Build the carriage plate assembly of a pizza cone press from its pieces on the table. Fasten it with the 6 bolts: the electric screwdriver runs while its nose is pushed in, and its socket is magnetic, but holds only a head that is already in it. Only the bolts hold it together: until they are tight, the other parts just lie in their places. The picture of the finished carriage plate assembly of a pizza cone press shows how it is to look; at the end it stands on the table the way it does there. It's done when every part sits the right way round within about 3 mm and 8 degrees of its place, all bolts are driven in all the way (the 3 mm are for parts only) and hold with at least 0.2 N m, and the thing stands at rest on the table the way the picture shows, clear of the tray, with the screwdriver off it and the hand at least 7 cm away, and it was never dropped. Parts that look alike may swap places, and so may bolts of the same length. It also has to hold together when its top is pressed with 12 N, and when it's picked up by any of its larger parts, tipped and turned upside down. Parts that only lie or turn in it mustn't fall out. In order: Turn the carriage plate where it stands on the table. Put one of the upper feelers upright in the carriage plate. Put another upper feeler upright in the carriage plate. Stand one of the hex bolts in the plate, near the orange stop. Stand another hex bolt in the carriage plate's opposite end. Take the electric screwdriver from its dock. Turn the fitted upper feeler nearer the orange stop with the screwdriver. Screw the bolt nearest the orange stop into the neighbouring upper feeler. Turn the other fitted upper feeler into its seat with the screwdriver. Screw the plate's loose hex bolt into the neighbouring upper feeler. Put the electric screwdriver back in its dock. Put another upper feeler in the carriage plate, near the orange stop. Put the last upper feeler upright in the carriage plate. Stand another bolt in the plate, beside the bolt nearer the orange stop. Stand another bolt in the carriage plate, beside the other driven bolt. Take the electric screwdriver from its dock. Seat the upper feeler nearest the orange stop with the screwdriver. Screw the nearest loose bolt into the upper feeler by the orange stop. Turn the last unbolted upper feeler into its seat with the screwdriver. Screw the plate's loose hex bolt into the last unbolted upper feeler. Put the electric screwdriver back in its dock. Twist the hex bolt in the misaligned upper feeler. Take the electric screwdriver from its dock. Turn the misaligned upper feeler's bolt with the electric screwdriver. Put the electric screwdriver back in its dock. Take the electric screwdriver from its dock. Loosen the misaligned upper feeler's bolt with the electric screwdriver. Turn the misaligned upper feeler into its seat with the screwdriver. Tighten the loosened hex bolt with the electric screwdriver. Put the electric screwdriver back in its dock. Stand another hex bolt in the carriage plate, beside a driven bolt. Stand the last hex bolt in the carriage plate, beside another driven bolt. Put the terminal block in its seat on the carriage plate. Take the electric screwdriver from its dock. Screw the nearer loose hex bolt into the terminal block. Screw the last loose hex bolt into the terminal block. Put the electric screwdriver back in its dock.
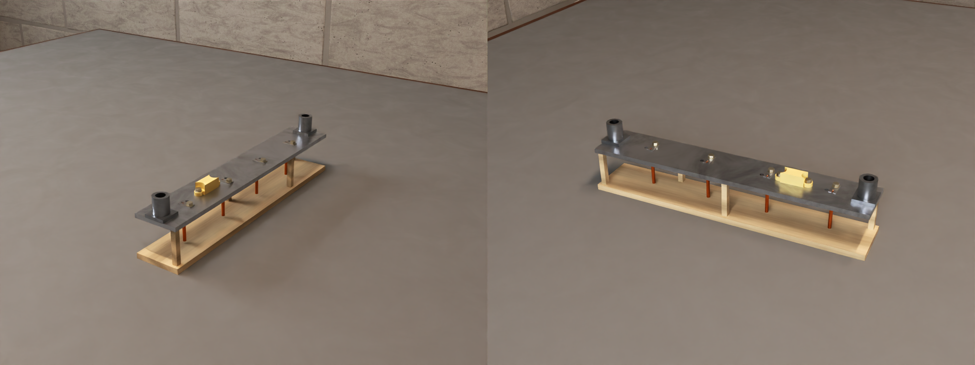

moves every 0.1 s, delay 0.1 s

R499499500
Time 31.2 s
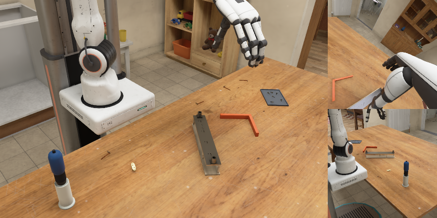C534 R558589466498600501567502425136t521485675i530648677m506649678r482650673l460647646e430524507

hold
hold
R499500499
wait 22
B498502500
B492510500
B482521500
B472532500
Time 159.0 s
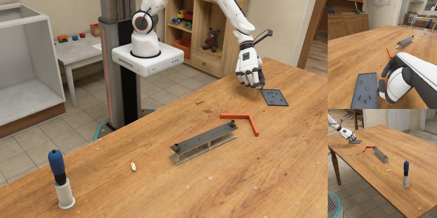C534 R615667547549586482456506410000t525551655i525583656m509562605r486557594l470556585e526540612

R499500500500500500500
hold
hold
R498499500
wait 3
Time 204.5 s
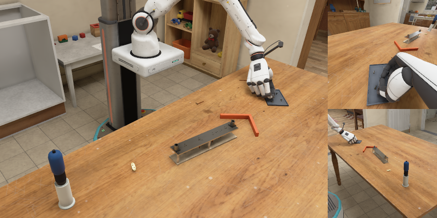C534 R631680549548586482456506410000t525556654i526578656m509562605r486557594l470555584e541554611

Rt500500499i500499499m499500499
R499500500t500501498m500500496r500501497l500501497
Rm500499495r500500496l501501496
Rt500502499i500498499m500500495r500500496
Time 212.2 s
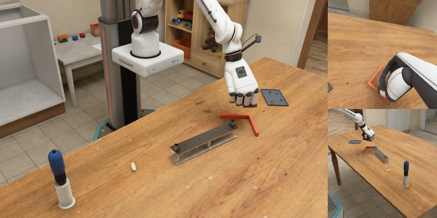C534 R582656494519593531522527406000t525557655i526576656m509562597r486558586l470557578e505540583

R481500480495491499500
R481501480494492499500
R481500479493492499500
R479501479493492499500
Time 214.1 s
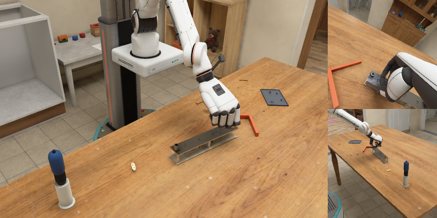C534 R558664468510599510554503416000t525557655i526576656m509562597r486558586l470557578e497546570

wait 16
Rt501502499
hold
R501500502t501503499m500500498r500501499l500500499
R503501503499500500500m500501497r500501498l500501498
R504502504i500497499r500501497
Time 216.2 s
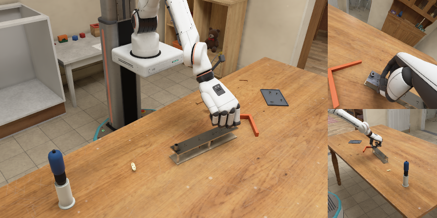C534 R558664468510599510554503416000t525557655i526576656m509562597r486558586l470557578e497546570

R504503505m500500498
R503503504l501500499
R501502502t501504498m500500499
hold
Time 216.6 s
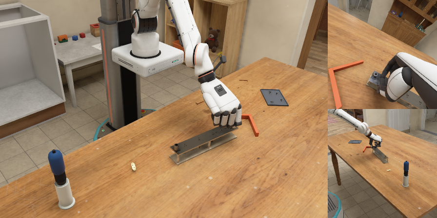C534 R560666469510599510554503416000t525557655i526576657m509563594r486559583l469558576e498546571

hold
R499499501
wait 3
R500500500499501500500
hold
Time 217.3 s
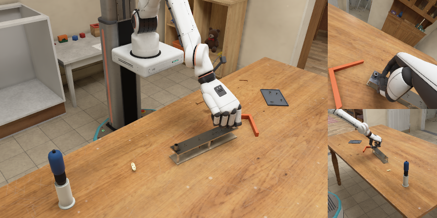C534 R560666469510599510554503416000t525557655i526576657m509563593r486559583l470558575e498546570

R500500500
hold
hold
R499501501
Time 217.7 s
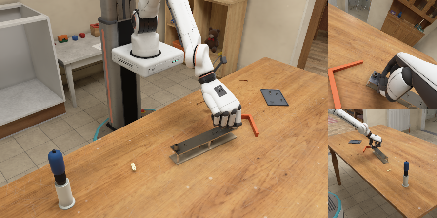C534 R560666469510599509553502415000t525557655i526576657m509563593r486559583l470558575e498546570

hold
hold
R500500501
R500499501501499500500
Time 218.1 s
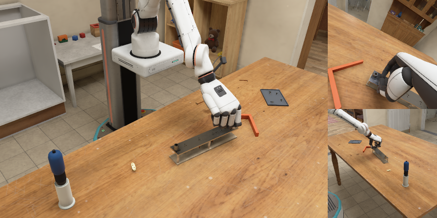C534 R560666469511599509553502415000t525557655i526576656m509563593r486559583l470558575e498546570

hold
R499500501
R499500502500500499500
R499499502
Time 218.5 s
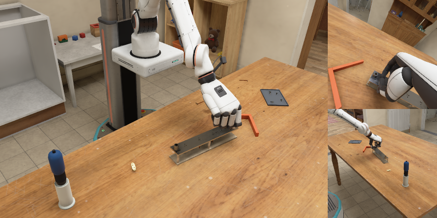C534 R560666469510599510554503416000t525557655i526576657m509563593r486559583l470558575e498546570

R499499502
hold
hold
R499500502
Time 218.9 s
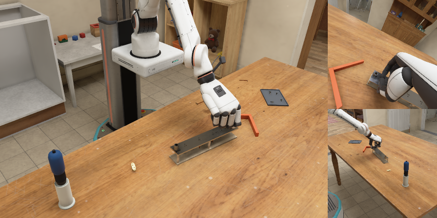C534 R560666469511599510554502416000t525557655i526576657m509563593r486559583l470558575e498546570

R500500501501500501500t500504498
R501499499504500503500
R502499498507500505500
R502499498509500506500
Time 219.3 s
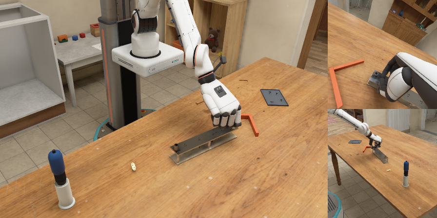C534 R560667469509599512554506416000t525557655i526576657m509563593r486559583l470558575e498547570

R501500498509500506500t501504498
R501500497508500506500
R502500498508500505500
R502499498508500505500
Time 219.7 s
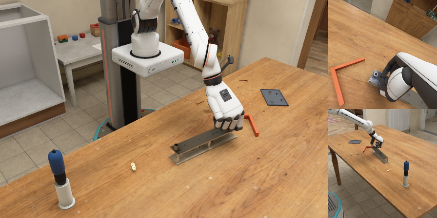C534 R560667469502597524553520417000t525557655i526576657m509563593r486559583l470558575e501552565

R501499498507500505500
R501500500504500503500
hold
hold
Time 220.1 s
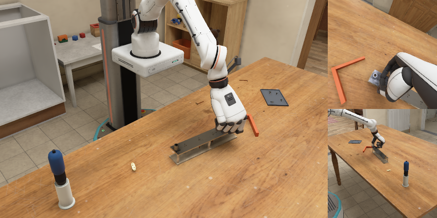C534 R560668468494593535550533420000t525557655i526576657m509563593r486559583l470558575e504558561

R500499501
R500500501
hold
hold
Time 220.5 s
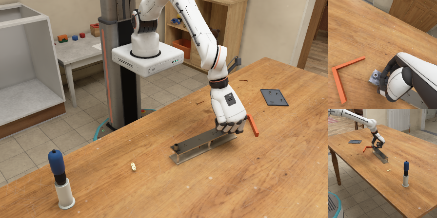C534 R560668469494593535550533420000t525557655i526576657m509563593r486559583l470558575e504558561

hold
hold
hold
Rt501503499
Rt500501499i500499499
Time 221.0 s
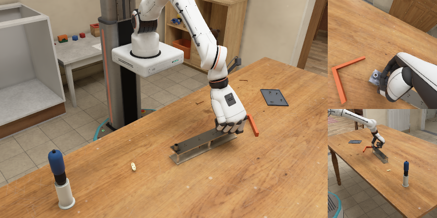C534 R560668469494593535550533420000t525557655i526576657m509563593r486559583l470558575e504558561

Rt500499500i500501500
hold
Rt500498500i500502500
Rt500496500i499505500m500499504r500499503l500498503
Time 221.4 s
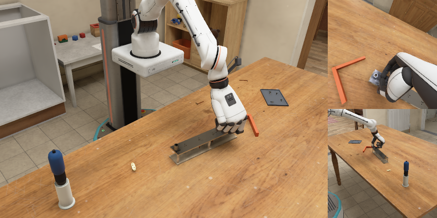C534 R560668469494593535550533420000t525556655i526576657m509563593r486559583l470558575e504558561

Rm500499507r500500505l500498506
Rm500499507r500500505
Rm499500507r499501505l501499505
Rm499500503r500500503
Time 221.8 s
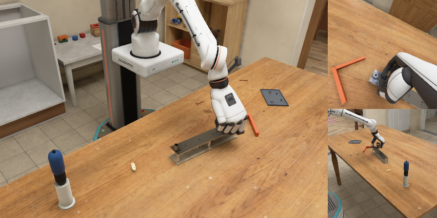C534 R560668469494593535550533420000t525552655i526582657m509561600r486559588l469556581e504558561

Rm500500503r500500503l500500503
Rm500501503r500499502
Rl500500501
Rr500499501
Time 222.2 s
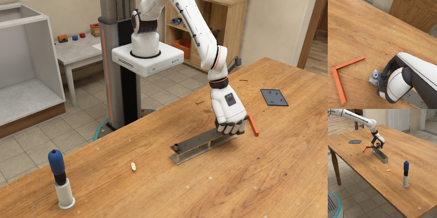C534 R560668469494593535550533420000t525552655i526582657m509562604r486558592l469556584e504558561

Rr500499501
Rr500499501
R499497501
R499494501t500499500i500500499
R496491498
R491490494i500501500
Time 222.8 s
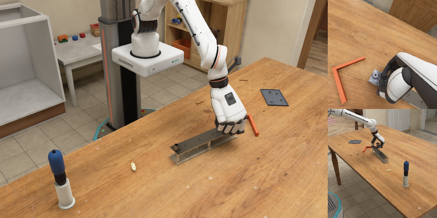C534 R560667469494593535550533420000t525552655i526582657m509562605r486557593l469555585e503558561

R489492493
R490496494
R493498497
hold
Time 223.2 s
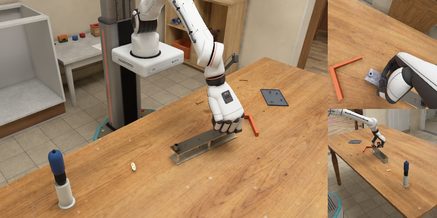C534 R557664466494593535550533420000t524551655i526583657m509562605r486557593l469555585e502558560

hold
hold
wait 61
R500496501
R500490501
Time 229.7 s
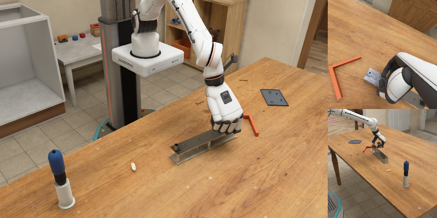C534 R556664466494593535550533420000t524551655i526583657m509562605r486557593l469555585e501558560

R500485501
R500484501
R500487500
hold
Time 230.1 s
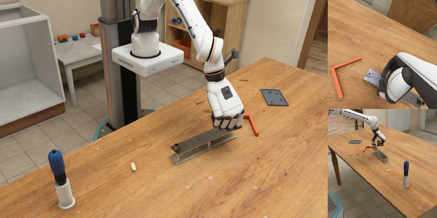C534 R556660466494593535550533420000t524551655i526583657m509562605r486557593l469555585e501556561

R499499501
hold
hold
B501501500
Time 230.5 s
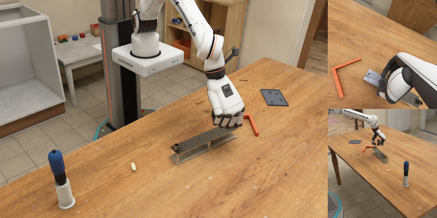C534 R556657466494593535550533420000t524551655i526583657m509562605r486557593l469555585e501556561

R500499501 B507506500
B517516500
B528526500
B536533501
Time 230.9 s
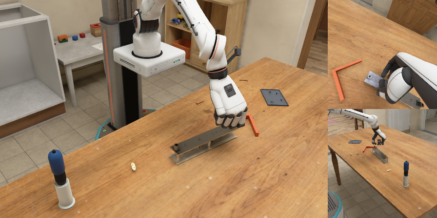C534 R558657465495593535550533420000t524551655i526583657m509562605r486557593l469555585e505556561

B541537501
B541537500
B538534500
B531529501
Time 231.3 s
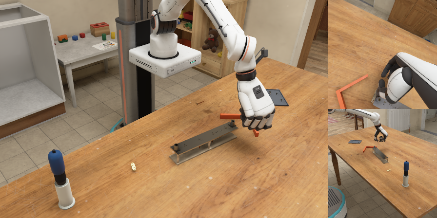C534 R581658464494593535551533420000t524551655i526583657m509562605r486557593l469555585e528556559

B522520501
B510510500
hold
hold
